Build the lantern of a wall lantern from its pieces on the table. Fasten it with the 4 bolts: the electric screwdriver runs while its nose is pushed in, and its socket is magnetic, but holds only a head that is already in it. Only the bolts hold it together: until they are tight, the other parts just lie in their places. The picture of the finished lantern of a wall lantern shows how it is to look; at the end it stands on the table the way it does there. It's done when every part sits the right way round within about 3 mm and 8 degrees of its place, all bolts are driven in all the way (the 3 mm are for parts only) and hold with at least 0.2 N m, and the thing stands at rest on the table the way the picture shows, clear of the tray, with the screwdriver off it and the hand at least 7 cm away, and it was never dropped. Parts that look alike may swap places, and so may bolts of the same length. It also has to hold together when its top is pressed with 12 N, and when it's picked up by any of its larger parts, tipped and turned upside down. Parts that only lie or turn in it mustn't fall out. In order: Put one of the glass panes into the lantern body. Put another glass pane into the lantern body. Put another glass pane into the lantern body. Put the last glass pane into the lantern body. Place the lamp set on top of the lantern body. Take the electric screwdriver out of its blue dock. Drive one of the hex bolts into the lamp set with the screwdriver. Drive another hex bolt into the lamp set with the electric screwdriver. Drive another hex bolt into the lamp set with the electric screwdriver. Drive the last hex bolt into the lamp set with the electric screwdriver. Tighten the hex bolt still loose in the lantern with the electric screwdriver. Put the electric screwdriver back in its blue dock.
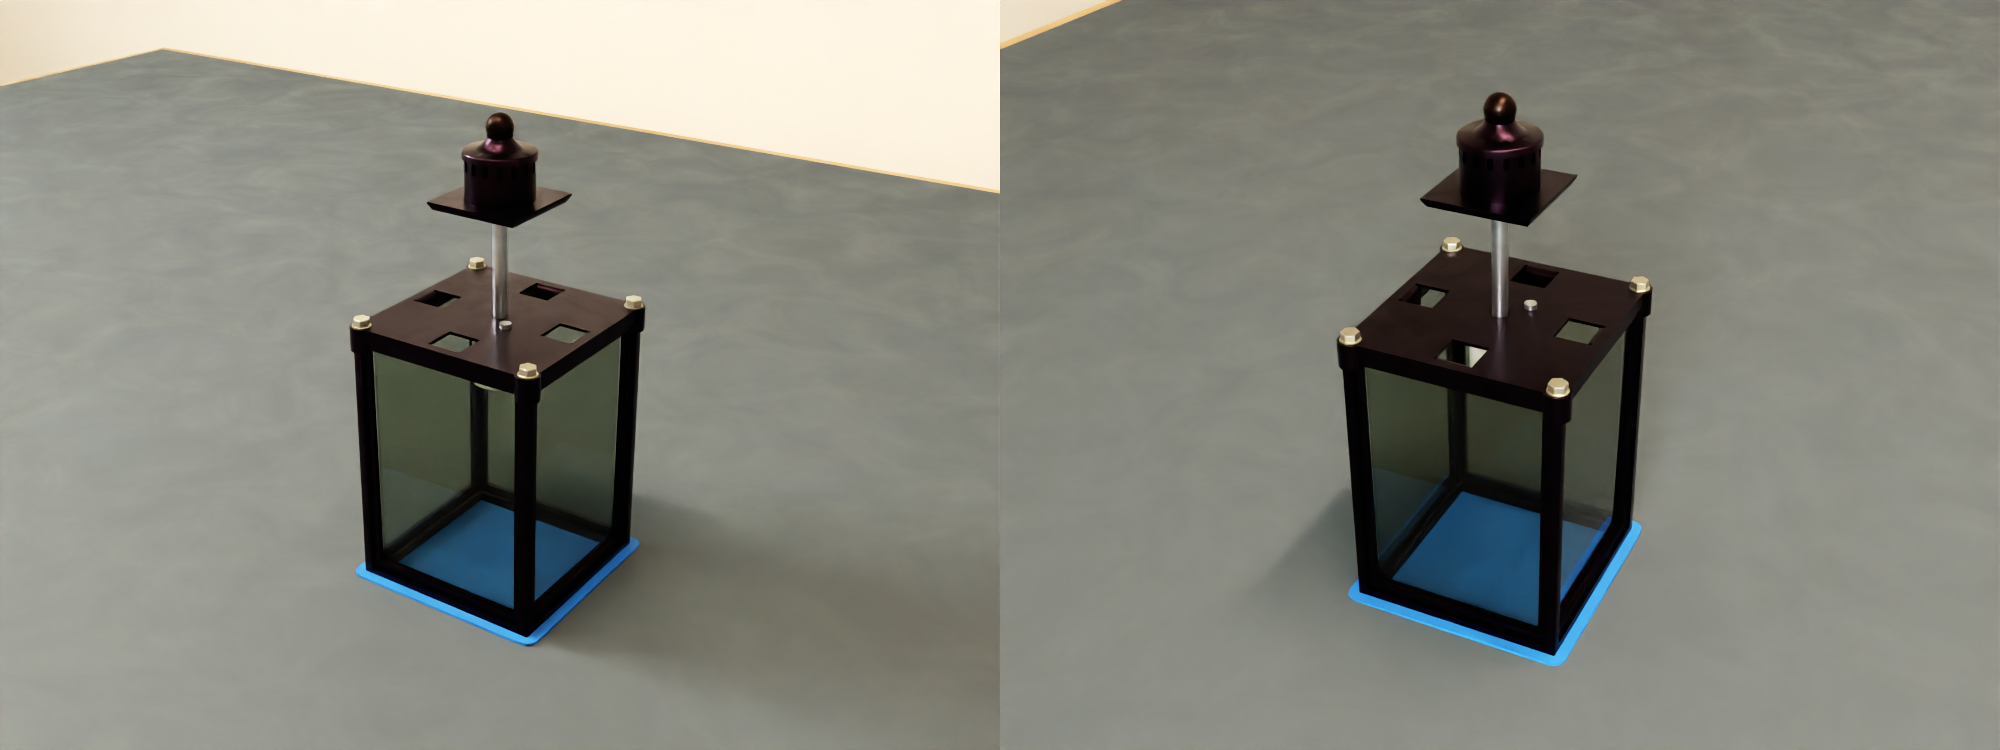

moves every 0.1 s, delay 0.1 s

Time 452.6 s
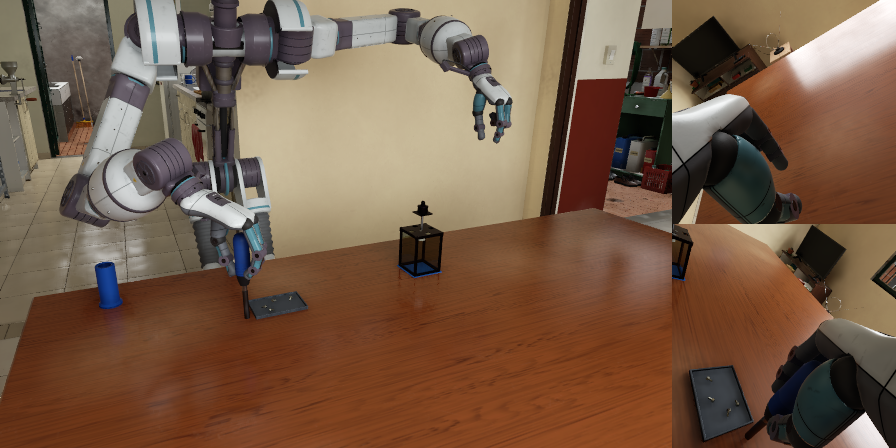C520 R454604477514599496592485464024t522533653i534578655m509578655e343593556 L609559605500600500445500583019t521469653i523415655m508446593e560482735

R500503501t501504499i500497499
R501505500
R501506500t500503500i500498500m500499500
R501508500501500500500
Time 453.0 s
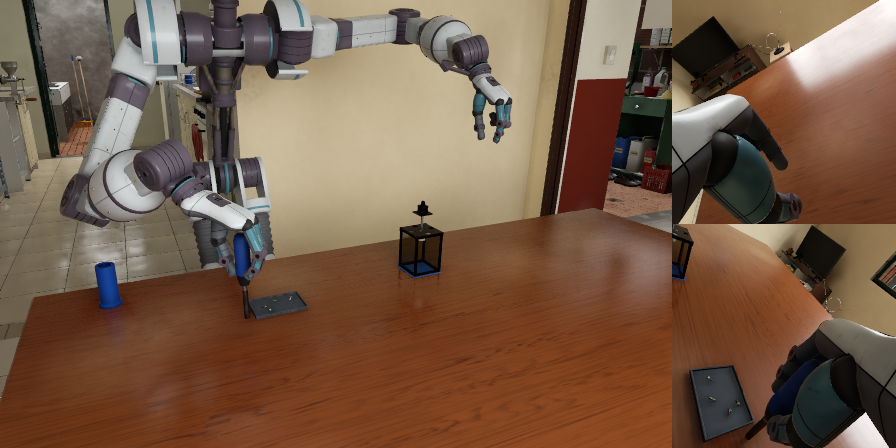C520 R455605477514599495592485464024t522533653i534579654m509578654e343594556 L609559606500600500445500583019t521469653i523415655m508446593e560482735

R500508501
R500508500
R500506500t501502499
R500505500
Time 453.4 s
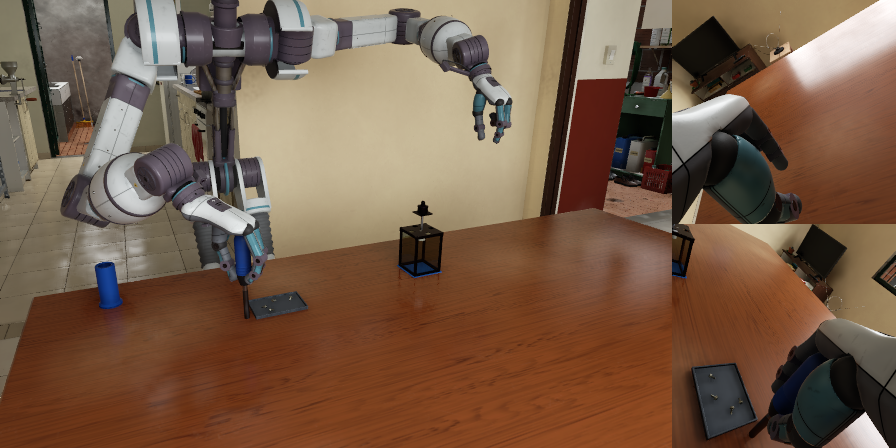C520 R455607477514599496592485464023t521534653i534578655m509578655e343594557 L609559605500600500445500583019t521469653i523415655m508446593e560482735

R500505501
hold
R501503500
hold
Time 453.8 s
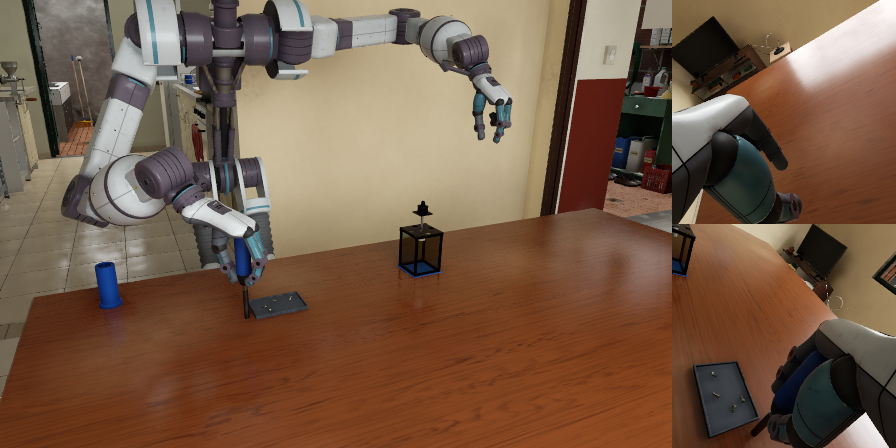C520 R455608477514599496592485464022t522535653i534578655m509577654e343594557 L609559605500600500445500583019t521469653i523415655m508446593e560482735

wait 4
Rt501506499i499496499m499496499
Rt501514497i499492497m499492497
Rt502523494i498488496m499489496
hold
Rt502522493i498488496m499490496
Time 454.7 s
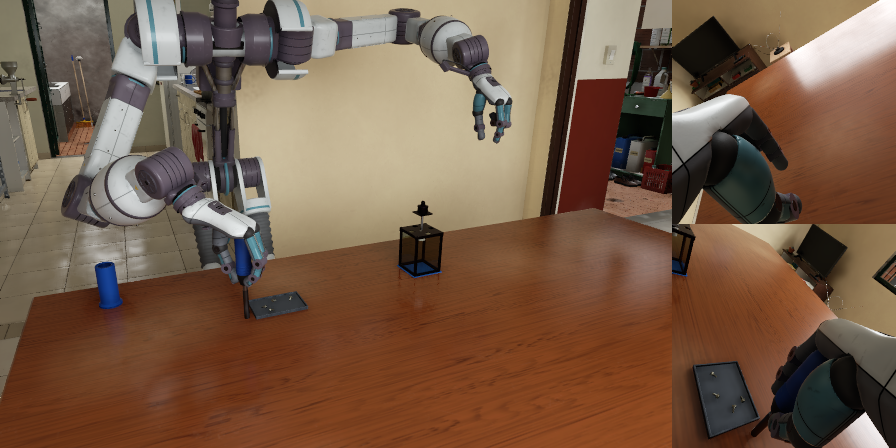C520 R455609477514599496592485464018t521537653i533576654m508574654e343594557 L609559605500600500445500583019t521469653i523415655m508446593e560482735

Rt502522493
R500500499
R500498499i498487496
R500495499m500491496
R500491500
R500485500
R500482500
